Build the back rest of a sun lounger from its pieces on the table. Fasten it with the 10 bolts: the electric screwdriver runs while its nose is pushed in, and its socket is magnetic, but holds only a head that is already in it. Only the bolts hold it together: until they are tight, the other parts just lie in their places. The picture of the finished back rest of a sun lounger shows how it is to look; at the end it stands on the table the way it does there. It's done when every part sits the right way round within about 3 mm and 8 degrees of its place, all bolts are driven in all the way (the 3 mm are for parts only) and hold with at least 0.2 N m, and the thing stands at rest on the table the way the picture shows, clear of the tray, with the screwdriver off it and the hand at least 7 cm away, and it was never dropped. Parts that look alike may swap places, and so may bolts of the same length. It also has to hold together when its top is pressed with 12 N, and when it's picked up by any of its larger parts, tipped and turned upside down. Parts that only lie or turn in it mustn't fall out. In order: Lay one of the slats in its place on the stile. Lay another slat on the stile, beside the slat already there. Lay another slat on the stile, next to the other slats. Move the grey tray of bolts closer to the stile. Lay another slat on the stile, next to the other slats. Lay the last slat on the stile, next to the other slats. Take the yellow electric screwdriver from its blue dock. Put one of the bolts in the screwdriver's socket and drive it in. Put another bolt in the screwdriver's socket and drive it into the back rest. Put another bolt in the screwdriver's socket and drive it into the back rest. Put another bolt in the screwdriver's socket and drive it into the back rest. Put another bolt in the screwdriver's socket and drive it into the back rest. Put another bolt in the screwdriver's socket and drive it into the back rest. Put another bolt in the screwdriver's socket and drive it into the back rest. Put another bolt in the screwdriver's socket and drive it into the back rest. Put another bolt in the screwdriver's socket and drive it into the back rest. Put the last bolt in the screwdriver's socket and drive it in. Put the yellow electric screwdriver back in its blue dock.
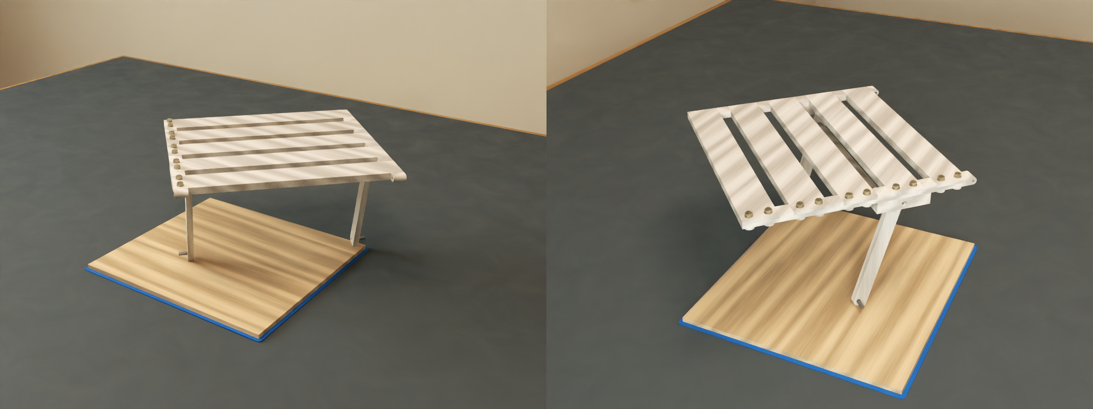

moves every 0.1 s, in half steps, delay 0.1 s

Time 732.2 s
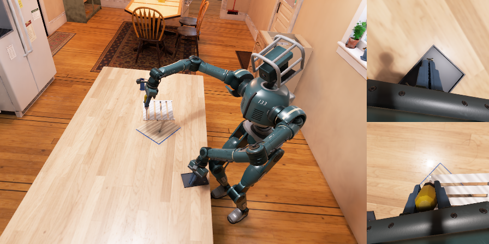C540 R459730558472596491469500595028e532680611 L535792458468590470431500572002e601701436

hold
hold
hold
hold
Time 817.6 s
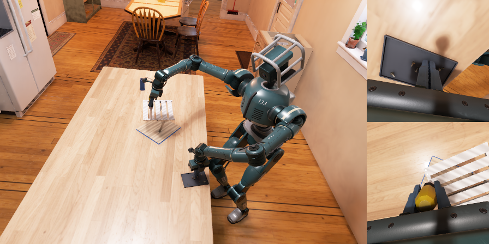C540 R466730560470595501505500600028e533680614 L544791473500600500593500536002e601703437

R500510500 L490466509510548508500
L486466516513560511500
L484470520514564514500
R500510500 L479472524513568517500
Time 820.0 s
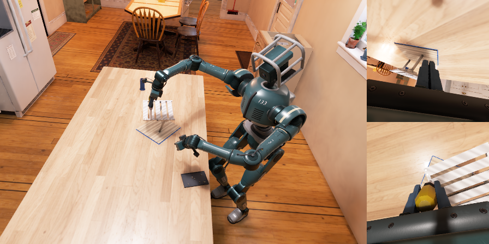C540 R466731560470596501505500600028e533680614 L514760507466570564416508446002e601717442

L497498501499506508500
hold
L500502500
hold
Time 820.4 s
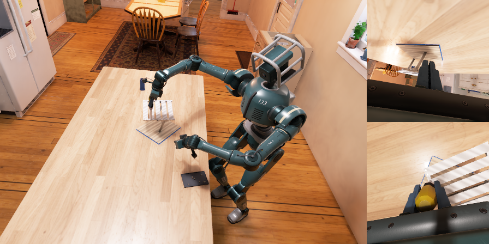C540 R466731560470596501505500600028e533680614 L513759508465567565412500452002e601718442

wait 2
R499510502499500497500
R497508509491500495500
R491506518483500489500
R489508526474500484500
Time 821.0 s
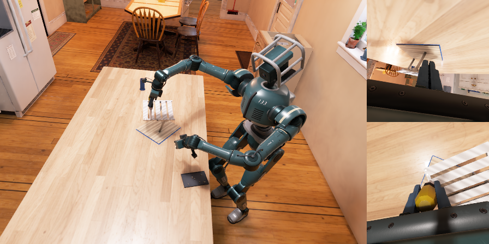C540 R465731561472596497505504600028e533681616 L513759508465567565412500452002e601718442

R487510531470500483500
R487510531468500482500
R484512533468502482500
R485512529470500483500
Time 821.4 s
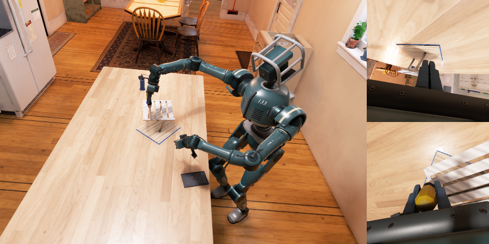C540 R462732567483596478507524597028e534685620 L513759508465567565412500452002e601718442

R488510528473500486500
R491498520484500492500
R493484512
R495476509
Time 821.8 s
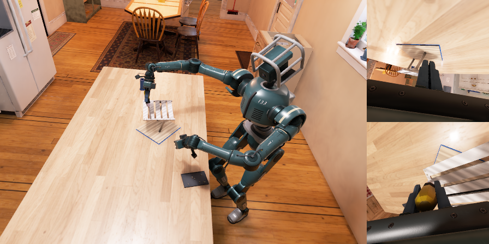C540 R459733573493591460510541591028e534688620 L513759508465567565412500452002e601718442

R497476509
R497484508 L500500500
hold
hold
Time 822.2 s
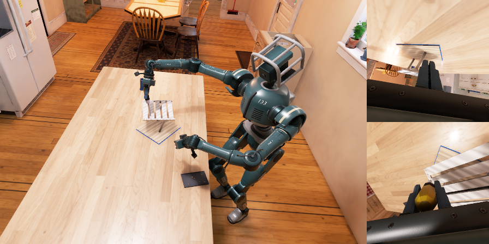C540 R458729575492591460510540591028e534687619 L513759508465567565412500452002e601718442

hold
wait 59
R503494499
R505482498497496501500
R512468490497490503500
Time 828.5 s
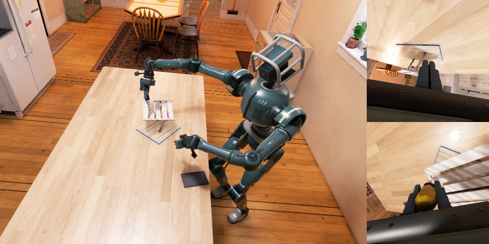C540 R458729574492591460510540591028e534687619 L513760508465567565412500452002e601718442

R526454475495484507500
R540450459493480508500
R556456446493480508500
R564470434493480508500e515492529
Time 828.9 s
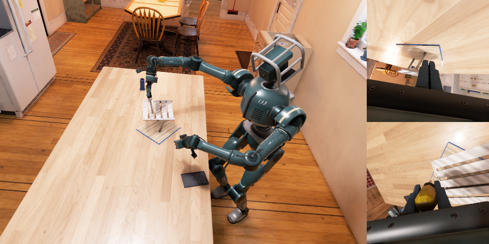C540 R465719568493589455497545589028e536684624 L513759508465567565412500452002e601718442

R569480427493480508500
R570488425493480508500
R567498426493482508500
R568504424492480510500
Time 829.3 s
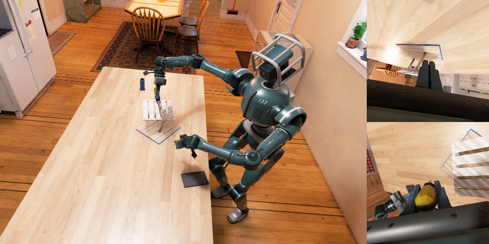C540 R478716554494587451482547586028e538684628 L513760508465567565412500452002e601718443

R567508426494480511500e502500501
R563516427494482511500
R560524428492482510500
R552532434492482510500
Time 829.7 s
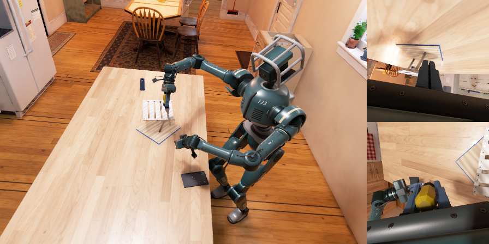C540 R495719536494584445465549579028e538685628 L513760508465567565412500452002e601719442

R541540445495484509500
R529536460496488505500
R517524476497494503500
R506512489
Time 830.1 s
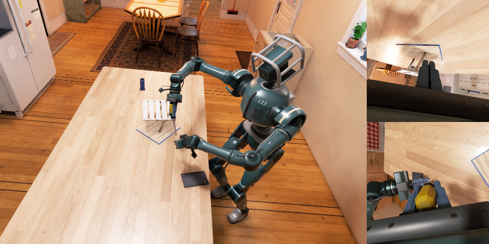C540 R503727525496581442454550573028e536688625 L513759508465567565412500452002e601719442

R501504498
hold
hold
hold
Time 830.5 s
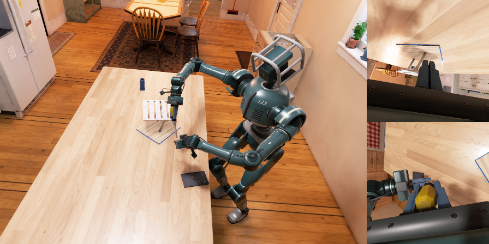C540 R503728524495581441454550573028e536689625 L513759508465567565412500452002e601719442

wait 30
L499498502500502500500
L499492504
L496488505
L497488503
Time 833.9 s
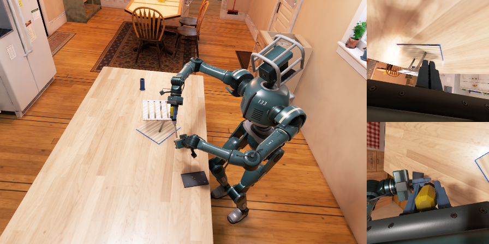C540 R503728524495581441454550573028e536689625 L513759509466567566412500453002e600718443

L499490504
L499492504
L499494504499498502500
L499496502498492506500
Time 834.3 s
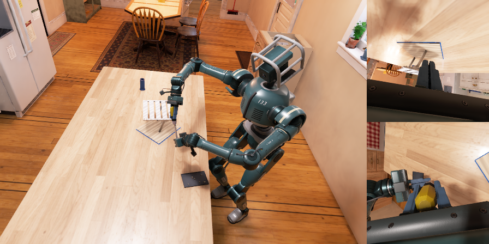C540 R503728524495581441454550573028e536689625 L513757509466567566412500453002e600717443

L499496502497486509500e509486482
L500496500496482511500
L500496500497484509500
hold
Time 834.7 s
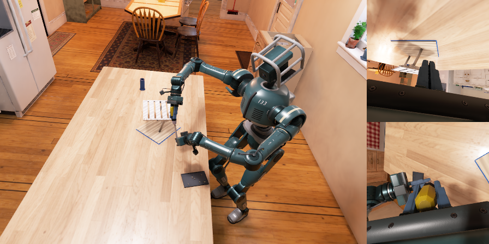C540 R503728524495581441453550573028e536688625 L512756510456567560417494445002e602715440

hold
hold
hold
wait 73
L499500502502500501515
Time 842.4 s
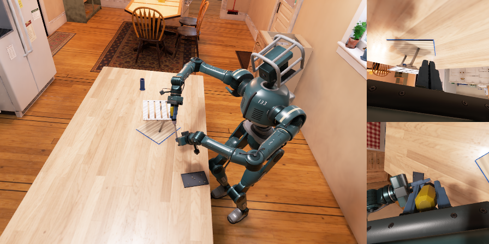C540 R503728524495581441454550573028e536688625 L512756510452566558419492442002e602714439

L499500502502500501510
hold
hold
L503502499
R499494502 L505500493498498499500
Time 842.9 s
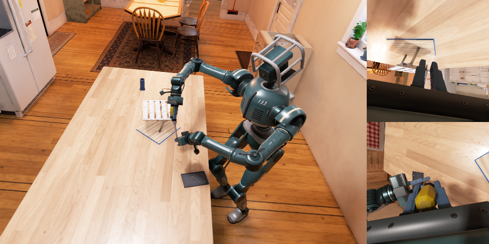C540 R503728524495581441454550573028e536688625 L512756510452566558419492442012e602714439

R498490506 L509498488499498497500
R493482512502500501500 L516498478504494489500
R486472521506502502500 L527500467509486476500
R479466529509506503500 L536504460510476459500
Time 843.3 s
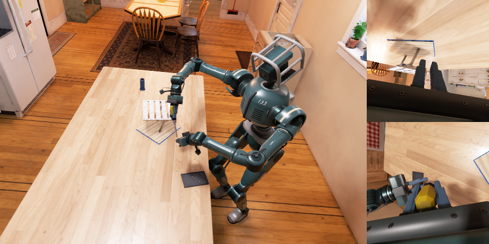C540 R502725526495582443453549574028e537687625 L515756506454568558421499439012e605713435

R471466539516508504500e503474499 L542510455513468447500
R462470546519510505500 L547516457513462441500
R457474548519510505500 L552522457511460440500
R455482550519510505500 L551524459506458441500
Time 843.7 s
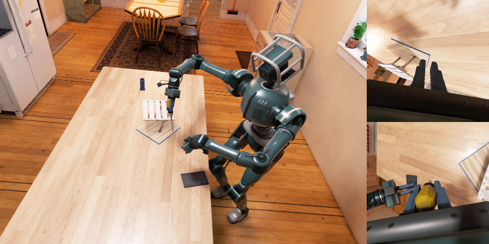C540 R495718535489588453457538582028e537682625 L525758497469577555445533423012e608709431

R450486550519510507500 L553528460505456440500
R450490550517510506500 L553530460500454441500
R450496550517510506500 L553534460498454442500
R450500550519510507500 L552536463494454445500
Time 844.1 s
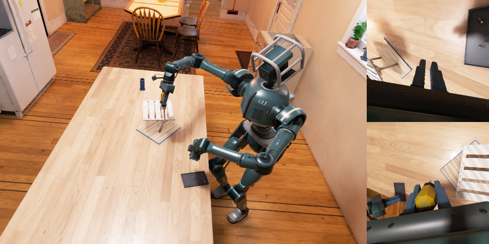C540 R484716546482593467462525589028e537680623 L536765488488586550494550414012e611707429

R450506550521510507500e496486488 L551540465492452446500
R454516545521510507500 L546542468487450447500
R460526539519510507500 L542546471485450448500
R470532530517508506500 L536548477482450449500
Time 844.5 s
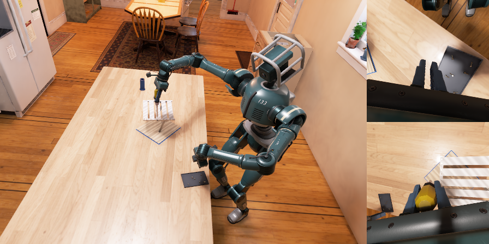C540 R473719556475595483468509594028e535679621 L547774481506590543544536418012e610706429

R483532517511506504500 L531550479480452450500
R494524506506504502500 L522548487480460461500
R499514502 L515544493483470470500
R500504500 L508532496491482484500
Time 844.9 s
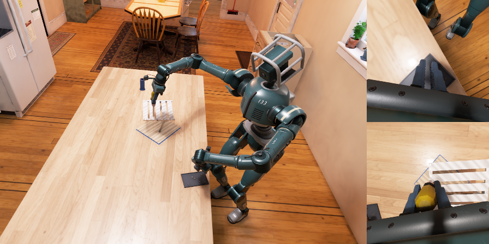C540 R470725560472596491472501596028e535680620 L553784477523590536577506436012e606709434

L503520499496494494500
L500510500
L500504500500500500500
hold
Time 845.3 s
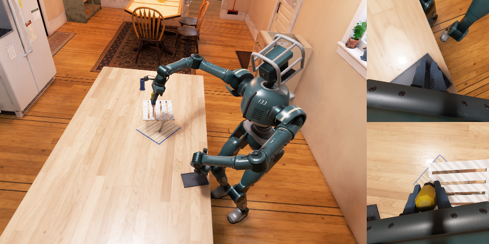C540 R470725560472596491472501596028e535680620 L553788477526590535580500440012e605710435

hold
hold
hold
hold
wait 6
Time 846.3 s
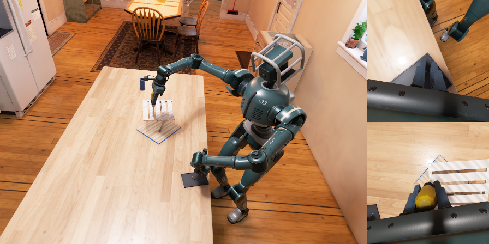C540 R470725560472596491472501596028e535680620 L553788477526590535580500440012e605711435

hold
hold
hold
hold
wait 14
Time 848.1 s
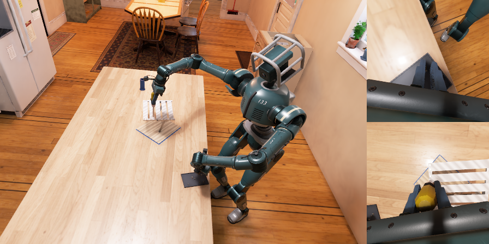C540 R470725560472596491472501596028e535680620 L553788477526590535580500440012e605711435

hold
hold
hold
hold
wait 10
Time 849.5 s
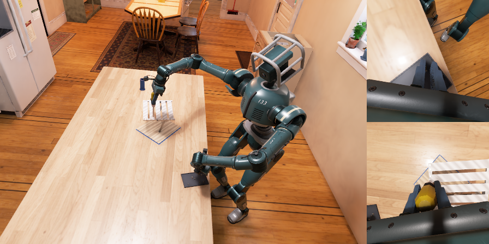C540 R470725560472596491472501596028e535680620 L553788477526590535580500440012e605711435

hold
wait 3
R500502500 L500504500
R502508501 L502512501
R502510501 L502516501
